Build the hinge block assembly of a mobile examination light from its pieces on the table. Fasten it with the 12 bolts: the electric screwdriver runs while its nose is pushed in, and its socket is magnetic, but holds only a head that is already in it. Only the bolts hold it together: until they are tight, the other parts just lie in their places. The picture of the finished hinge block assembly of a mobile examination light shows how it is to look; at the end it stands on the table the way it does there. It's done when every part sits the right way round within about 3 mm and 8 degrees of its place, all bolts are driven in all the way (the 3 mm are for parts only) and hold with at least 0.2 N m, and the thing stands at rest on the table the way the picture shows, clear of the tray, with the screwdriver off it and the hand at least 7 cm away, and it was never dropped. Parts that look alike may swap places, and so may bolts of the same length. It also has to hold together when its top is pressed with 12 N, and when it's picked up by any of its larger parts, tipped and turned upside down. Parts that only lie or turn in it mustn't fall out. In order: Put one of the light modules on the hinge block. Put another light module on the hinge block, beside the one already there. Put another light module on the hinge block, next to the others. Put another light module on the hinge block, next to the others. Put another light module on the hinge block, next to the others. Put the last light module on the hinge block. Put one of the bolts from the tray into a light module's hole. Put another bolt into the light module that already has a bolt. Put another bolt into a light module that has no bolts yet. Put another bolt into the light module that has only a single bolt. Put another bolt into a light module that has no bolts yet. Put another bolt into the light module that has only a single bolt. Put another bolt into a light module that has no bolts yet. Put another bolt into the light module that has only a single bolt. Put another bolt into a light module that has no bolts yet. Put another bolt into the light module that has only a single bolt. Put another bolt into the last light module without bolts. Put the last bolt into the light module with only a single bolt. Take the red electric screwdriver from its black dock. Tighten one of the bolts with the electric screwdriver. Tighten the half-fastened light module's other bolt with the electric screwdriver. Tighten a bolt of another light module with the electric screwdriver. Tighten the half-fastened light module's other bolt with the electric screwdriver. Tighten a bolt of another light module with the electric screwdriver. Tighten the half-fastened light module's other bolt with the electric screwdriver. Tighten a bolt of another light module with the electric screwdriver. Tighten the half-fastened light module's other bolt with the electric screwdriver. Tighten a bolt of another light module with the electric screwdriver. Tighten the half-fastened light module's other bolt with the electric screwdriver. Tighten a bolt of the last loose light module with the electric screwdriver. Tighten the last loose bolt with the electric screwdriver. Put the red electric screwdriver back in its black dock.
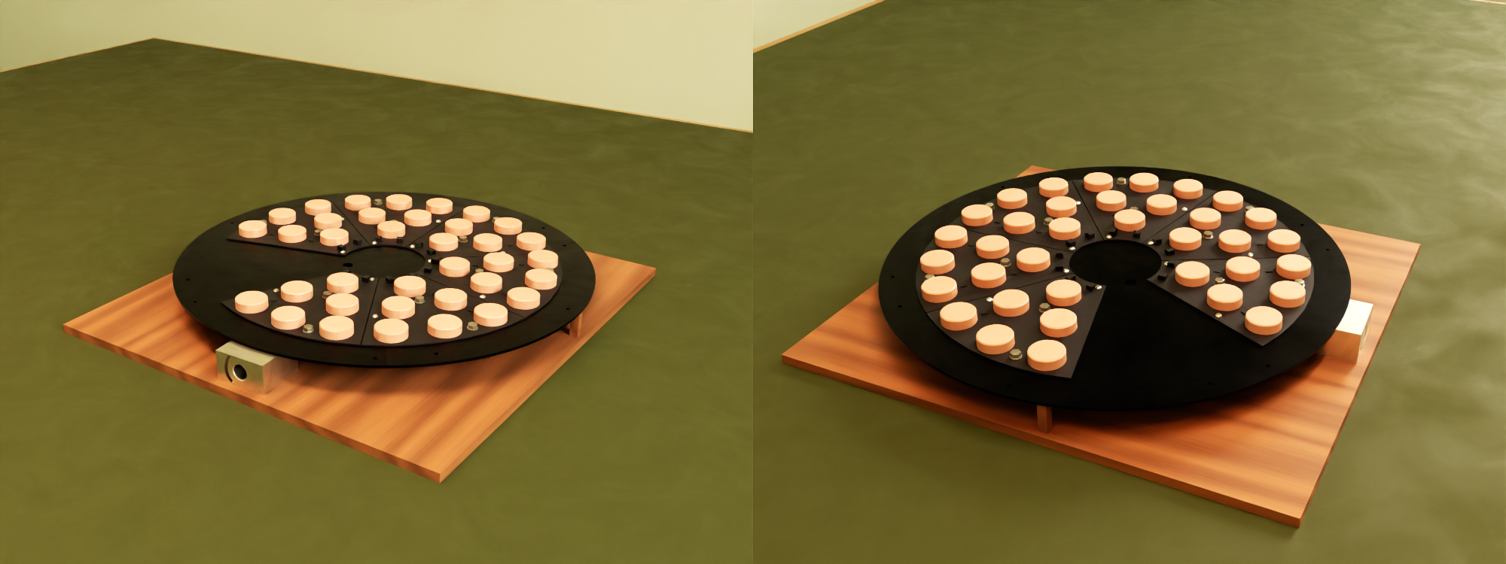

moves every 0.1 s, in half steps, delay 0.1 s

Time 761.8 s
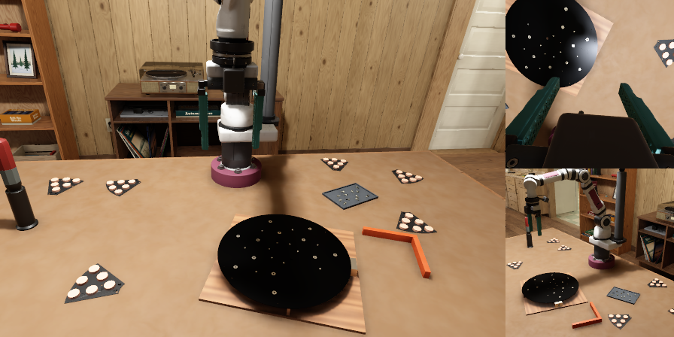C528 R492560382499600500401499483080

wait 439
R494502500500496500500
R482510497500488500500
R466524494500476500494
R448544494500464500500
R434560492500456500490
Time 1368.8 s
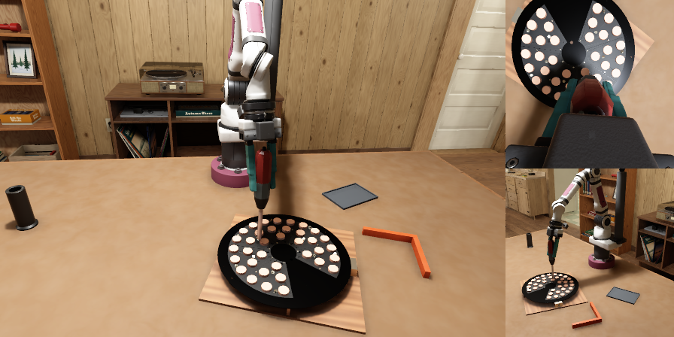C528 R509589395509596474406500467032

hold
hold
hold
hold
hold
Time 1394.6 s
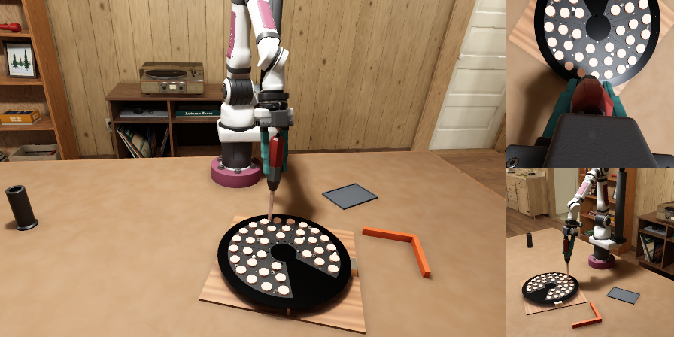C528 R516588414507597475406499466032

hold
hold
hold
hold
R502498501
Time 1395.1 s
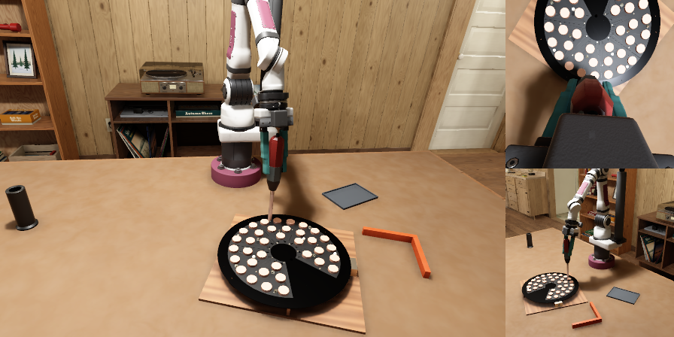C528 R516588414508597475406499466032

R502490501
R501484498
R497484492498504499500
R494490489498508499500
hold
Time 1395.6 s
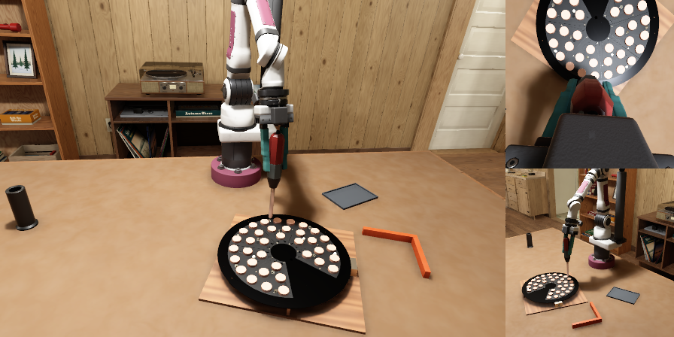C528 R516586413508597475406499467032

hold
R500496500
hold
R500498500
hold
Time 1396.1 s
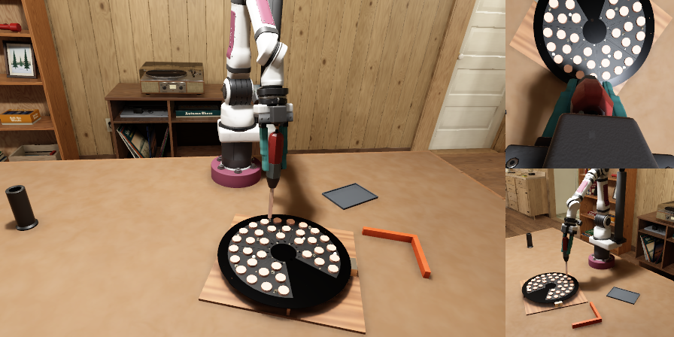C528 R516586412508596475405499470032

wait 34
R503500503
R505504509
R505508509
R504508506
R503504503
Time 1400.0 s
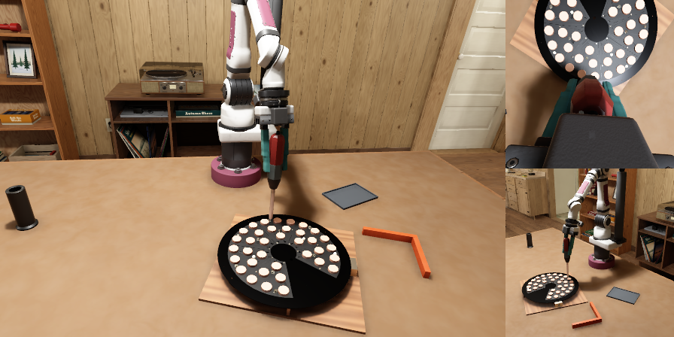C528 R517587414507596475405499470032

R502502501
R501502498
R501502498
R503502499
R504502500
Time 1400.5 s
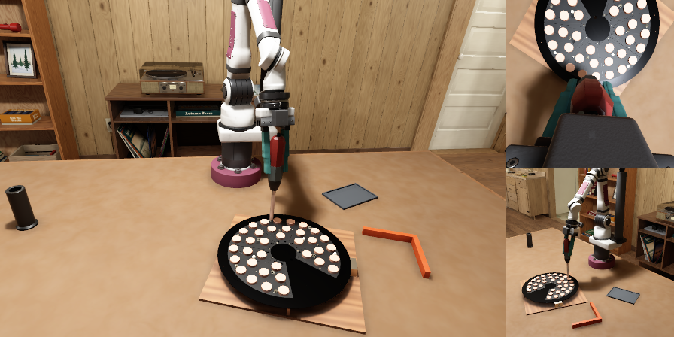C528 R517588414507596475405499470032

hold
R497500501
hold
R496500500500500500500
R496500500
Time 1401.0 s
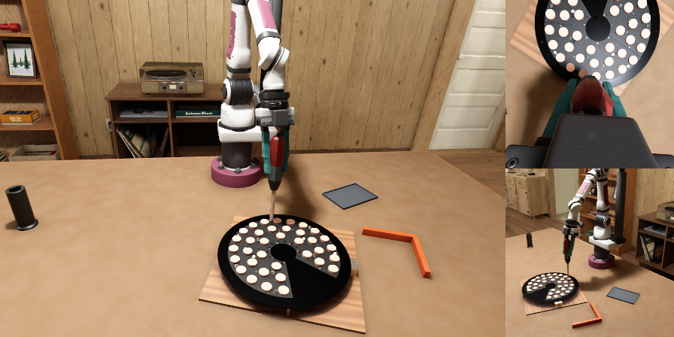C528 R517588414507597475405499470032

R497500501
R499502502
R500502500
R502504501
R502508501
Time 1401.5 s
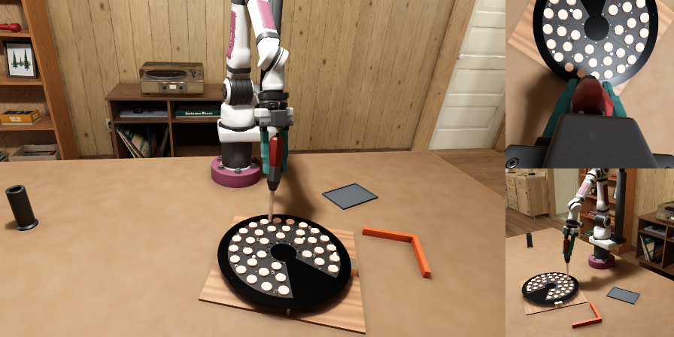C528 R516588414507596474405499469032

R502510501
R502508501
R502508501
hold
R500508500
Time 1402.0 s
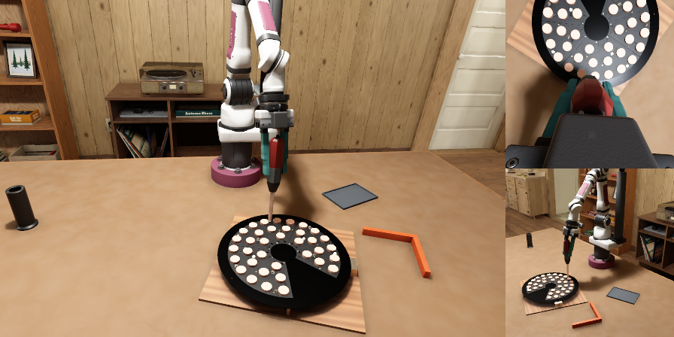C528 R516589414507596474405498469032

hold
hold
R502508501
hold
R502510501
